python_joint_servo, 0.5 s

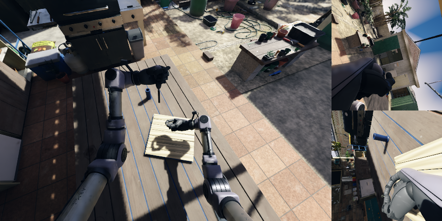R joints 20 -2 78 72 -88 53, 501 -2 920, -38 90 20, 59 40 -70, 0, tips 16 40 108, 21 51 109, 5 44 66, -12 42 59, -27 39 53. L joints 46 -2 76 93 -85 53, 598 -16 1232, -54 -78 30, -76 61 20, 0, tips 35 -63 103, 21 -37 69, 5 -36 68, -11 -32 63, -26 -33 57. Torso joints 564. Base. Head 0 60. Camera 226 0 1581, 50 0 -87, 0 -100 0
right.servo_j([0.343, -0.044, 1.357, 1.255, -1.541, 0.922])
right.gripper.move(0.000)
right.move_thumb(0.016, 0.040, 0.108)
right.move_index(0.021, 0.051, 0.109)
right.move_middle(0.005, 0.044, 0.066)
right.move_ring(-0.012, 0.042, 0.059)
right.move_little(-0.027, 0.039, 0.053)
left.servo_j([0.810, -0.043, 1.334, 1.615, -1.476, 0.921])
left.gripper.move(0.000)
left.move_thumb(0.035, -0.063, 0.103)
left.move_index(0.021, -0.037, 0.069)
left.move_middle(0.005, -0.036, 0.068)
left.move_ring(-0.011, -0.032, 0.063)
left.move_little(-0.026, -0.033, 0.057)
torso.move(0.564)
base.move(0.000, 0.000, 0.000)
head.move(-0.002, 1.048)

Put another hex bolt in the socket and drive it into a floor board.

right.servo_j([0.343, -0.042, 1.354, 1.257, -1.543, 0.918])
right.move_thumb(0.016, 0.042, 0.108)
right.move_index(0.021, 0.048, 0.107)
right.move_middle(0.005, 0.044, 0.065)
right.move_ring(-0.012, 0.041, 0.058)
right.move_little(-0.028, 0.039, 0.053)
left.servo_j([0.809, -0.044, 1.336, 1.612, -1.479, 0.921])
left.move_thumb(0.034, -0.065, 0.102)
left.move_index(0.018, -0.045, 0.056)
left.move_middle(0.009, -0.044, 0.058)
left.move_ring(-0.009, -0.044, 0.055)
left.move_little(-0.025, -0.042, 0.049)
base.move(0.053, 0.011, 0.113)
